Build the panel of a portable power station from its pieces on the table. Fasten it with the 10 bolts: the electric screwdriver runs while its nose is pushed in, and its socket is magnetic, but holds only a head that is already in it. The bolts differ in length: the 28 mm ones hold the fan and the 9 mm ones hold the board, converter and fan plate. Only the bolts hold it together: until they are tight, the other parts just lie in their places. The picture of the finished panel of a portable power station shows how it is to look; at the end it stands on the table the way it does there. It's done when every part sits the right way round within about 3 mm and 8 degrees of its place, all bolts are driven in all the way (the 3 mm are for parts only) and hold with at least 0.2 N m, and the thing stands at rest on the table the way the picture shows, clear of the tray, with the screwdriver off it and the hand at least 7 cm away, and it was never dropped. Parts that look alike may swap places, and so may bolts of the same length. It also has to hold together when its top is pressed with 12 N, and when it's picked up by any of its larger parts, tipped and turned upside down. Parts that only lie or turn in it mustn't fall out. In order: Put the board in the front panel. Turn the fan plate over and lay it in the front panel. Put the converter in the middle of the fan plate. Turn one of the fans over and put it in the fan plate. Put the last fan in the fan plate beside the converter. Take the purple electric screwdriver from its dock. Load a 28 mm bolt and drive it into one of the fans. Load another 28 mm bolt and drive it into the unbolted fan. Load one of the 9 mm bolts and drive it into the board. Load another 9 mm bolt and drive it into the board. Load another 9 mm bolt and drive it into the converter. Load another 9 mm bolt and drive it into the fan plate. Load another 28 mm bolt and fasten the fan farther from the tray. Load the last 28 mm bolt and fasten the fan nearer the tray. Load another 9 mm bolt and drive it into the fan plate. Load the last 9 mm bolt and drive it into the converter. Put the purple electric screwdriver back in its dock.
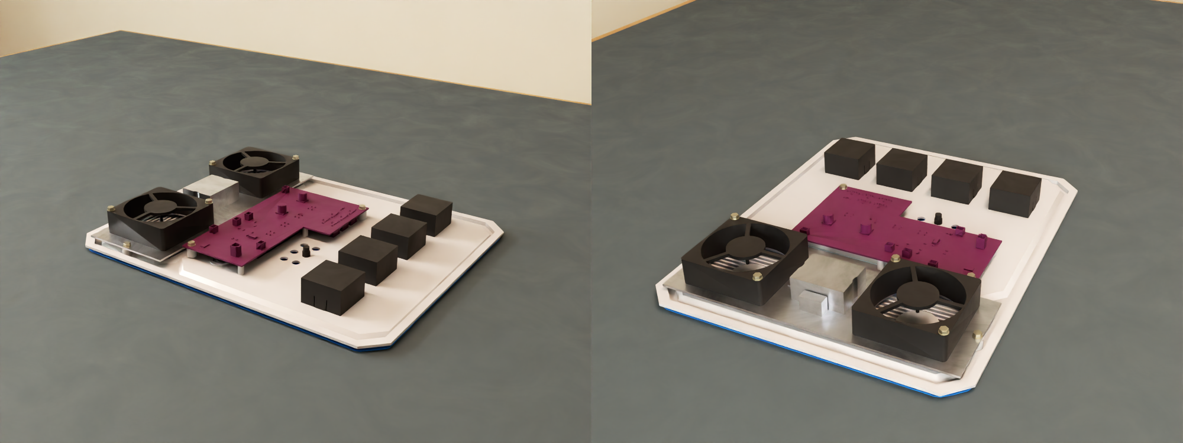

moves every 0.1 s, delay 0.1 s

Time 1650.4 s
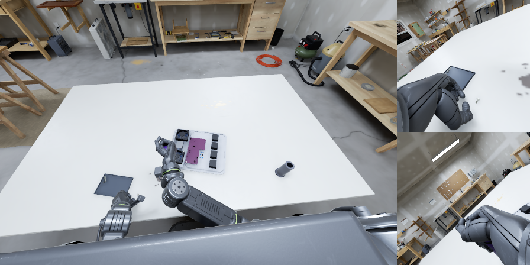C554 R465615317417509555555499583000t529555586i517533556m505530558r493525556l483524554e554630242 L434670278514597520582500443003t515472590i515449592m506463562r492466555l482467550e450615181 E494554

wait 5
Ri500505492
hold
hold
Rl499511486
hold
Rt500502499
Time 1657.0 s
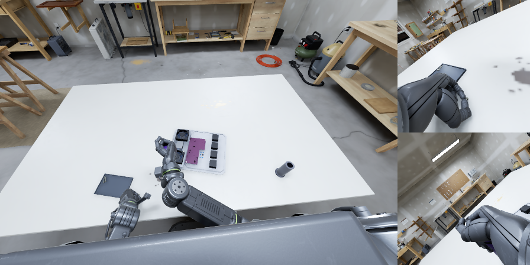C554 R465615317417509555555499583000t530555585i517533556m505530558r493525557l482524554e554630242 L436677282515597519580500440000t515467589i516454590m506463556r492466550l482467546e441617186 E494554

hold
Rl499511485 Lt500500501
Li500500501m500500501r500500501l500500501
Lt500499500i500501500m500500502
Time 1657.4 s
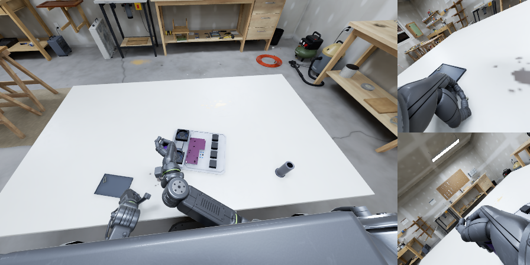C554 R465615317417509555555499583000t529555586i517533556m505530558r493525557l483524554e554630242 L436677282515597519580500440000t515467589i516455590m506463555r492465549l482466545e441617186 E494554

Lm500500501
Li500502499r500500499
Rt499502499r499510486 Lt500498499m500500499l500500499
hold
Lt500498500
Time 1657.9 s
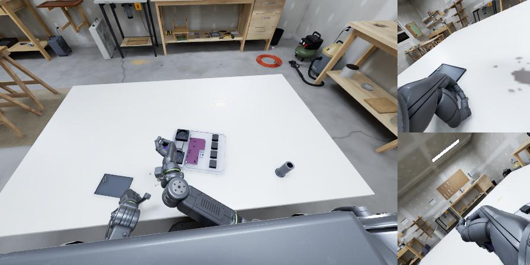C554 R465615317417509555555499583000t529555586i517533556m505530558r493525557l483524554e554630242 L436677282515597519580500440000t515466589i516455590m506463556r492465550l482466546e441617186 E494554

Lm500500499
Lr499499500
hold
L500501500e557504499
hold
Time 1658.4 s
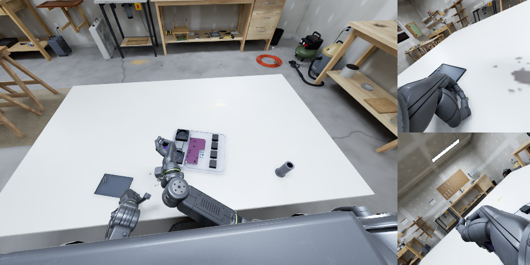C554 R465615317417509555555499583000t529555586i517533556m505530558r493525556l483524554e554630242 L436677282515597519580500440000t515466589i516455590m506463555r491465549l482466545e441617186 E494554

hold
hold
Rm499508486r498510487
hold
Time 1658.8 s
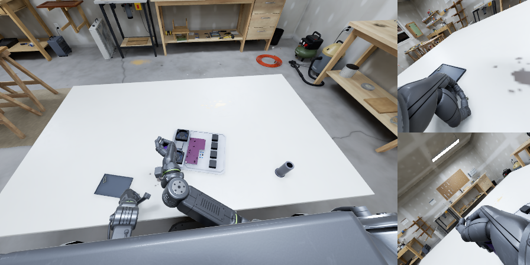C554 R465615317417509555555499583000t529555586i517533556m505530558r493525556l483524554e553630242 L436677282515597519580500440000t515466589i516454591m506463555r491465549l482466545e454618186 E494554

hold
Rt499501498
hold
hold
Rr499510487
hold
Rt499501500
hold
hold
Rt500501500
Rr499510487
hold
Rm500508486l500511486
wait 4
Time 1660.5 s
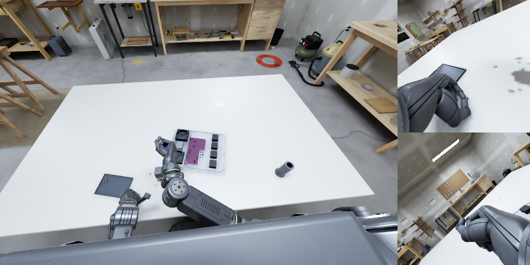C554 R465615317417509555555499583000t529555585i517533556m505530558r493525557l482524555e554630242 L436677282515597519580500440000t515466589i516454591m506463555r491465549l482466545e455618186 E494554

Rl499510485
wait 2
Rr500510487
Rl498510485
Rt499502500
hold
Rr499510487
hold
Rt499502498i500506492
Rl499510485 L500500499
Rr498510487 L500499499e493500498
L500497499e489499498
Rm499508486 L501495499e485499497
Rl499510484 L501492499i501503499e485498497
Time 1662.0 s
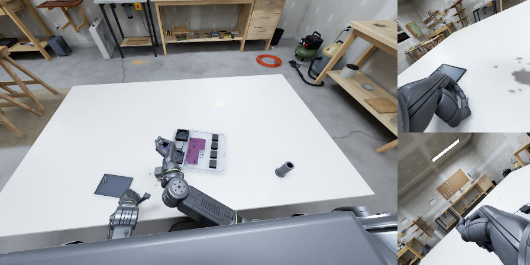C554 R465615317417509555555499583000t529555585i517533556m505530558r492525557l483524555e554630242 L436677282515597519580500440000t515466589i516455591m506463555r491465549l482466545e454618186 E494554

L501489499e484498497
L500485500501501500500t500498499e479496497
L501482500501502501500i500503499e474495497
L501483502500506502500t500497499
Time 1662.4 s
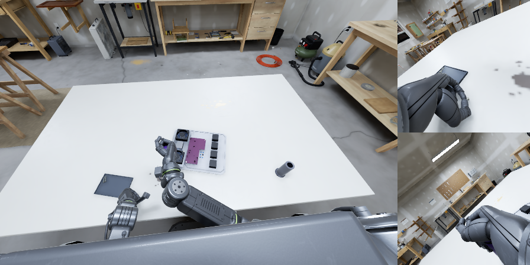C554 R465615317417509555555499583000t529555585i517533556m505530558r492525557l483524555e554630242 L436673282515597519580500440000t515466590i516455591m506463555r491465549l482466545e449617185 E494554

L502486503499510503500
L503490506498515503500
L503493507498519504500
Rt499501499r499510487 L504494508498522505500
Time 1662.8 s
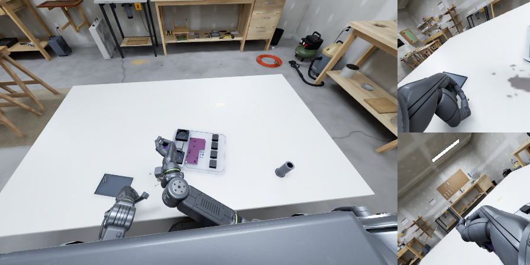C554 R465615317417509555555499583000t529555585i517533556m505530558r492525557l483524555e554630242 L437669283514598517573502432000t515466590i516455591m506463555r491465549l482466545e441616185 E494554

R500499498500500499500 L504494508498524505500t500497498
R496499492503497498500 L505494508497525506500e455491514
R491499485506493496500 L505494509497526506500
R486501475510489495500 L505495509497526506500
